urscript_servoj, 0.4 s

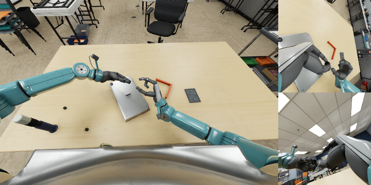R joints 20 28 -59 90 44 46 37, 444 -13 958, 37 92 9, 66 -33 67, 19, tips 15 23 124, 15 70 126, 6 44 74. L joints 65 47 -81 96 118 -35 60, 464 52 957, -37 -92 -15, -71 17 68, 6, tips 16 -32 124, 15 -61 125, 7 -44 67. Torso joints 327. Base. Head -1 58. Camera 131 -2 1368, 53 -1 -85, -2 -100 0
servoj([0.3524, 0.4817, -1.0306, 1.5692, 0.7739, 0.7971, 0.6494]) # right
rq_move(206) # right
set_thumb([0.015, 0.023, 0.124]) # right
set_index([0.015, 0.070, 0.126]) # right
set_middle([0.006, 0.044, 0.074]) # right
servoj([1.1427, 0.8246, -1.4157, 1.6744, 2.0589, -0.6179, 1.0496]) # left
rq_move(240) # left
set_thumb([0.016, -0.032, 0.124]) # left
set_index([0.015, -0.061, 0.125]) # left
set_middle([0.007, -0.044, 0.067]) # left
set_torso([0.327])
set_base([0.000, 0.000, 0.0000])
set_head([-0.0218, 1.0068])

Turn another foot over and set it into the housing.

servoj([0.3878, 0.4123, -1.0493, 1.4704, 0.7326, 0.8467, 0.6537]) # right
servoj([1.1321, 0.8080, -1.4060, 1.6697, 2.0751, -0.5969, 1.0756]) # left
rq_move(255) # left
set_thumb([0.015, -0.036, 0.123]) # left
set_index([0.016, -0.057, 0.124]) # left
set_middle([0.007, -0.044, 0.068]) # left
